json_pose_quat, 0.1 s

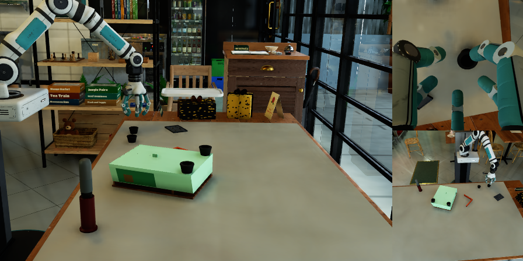R 544 291 112, 0 0 -100, -31 95 0, 62, tips 0 -39 147, 37 -12 147, 23 32 147, -23 32 147, -37 -12 147. Base. Camera 844 -1679 573, -1 96 -27, 100 1 2
{"arm": {"position": [0.544, 0.291, 0.112], "rotation": [0.001, -0.158, 0.988, -0.002], "gripper": 0.062, "thumb": [0.000, -0.039, 0.147], "index": [0.037, -0.012, 0.147], "middle": [0.023, 0.032, 0.147], "ring": [-0.023, 0.032, 0.147], "little": [-0.037, -0.012, 0.147]}, "base": [0.000, 0.000, 0.000]}

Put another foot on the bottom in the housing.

{"arm": {"gripper": 0.061, "thumb": [0.000, -0.038, 0.146], "ring": [-0.023, 0.031, 0.146], "little": [-0.037, -0.012, 0.146]}, "base": [-0.008, 0.013, -0.001]}
